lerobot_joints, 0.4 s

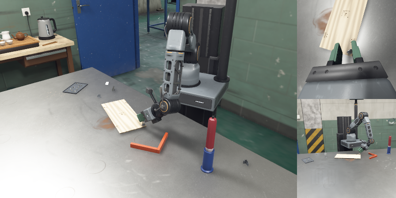R joints -11 45 117 -58 62 -14, 408 -79 822, -15 -79 -59, -97 23 -6, 29. Torso joints 480. Base. Camera 1324 462 1477, -77 -43 -47, -48 88 -2
{"j1.pos": -10.6, "j2.pos": 44.7, "j3.pos": 117.4, "j4.pos": -58.4, "j5.pos": 62.0, "j6.pos": -14.5, "grip.pos": 30, "t1.pos": 480.2, "forward.pos": 0.0, "left.pos": 0.0, "turn_left.pos": 0.0}

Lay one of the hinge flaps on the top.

{"j1.pos": -2.5, "j2.pos": 38.5, "j3.pos": 115.8, "j4.pos": -38.8, "j5.pos": 51.0, "j6.pos": -18.5, "grip.pos": 26, "t1.pos": 480.2, "forward.pos": 0.0, "left.pos": 0.0, "turn_left.pos": 0.0}
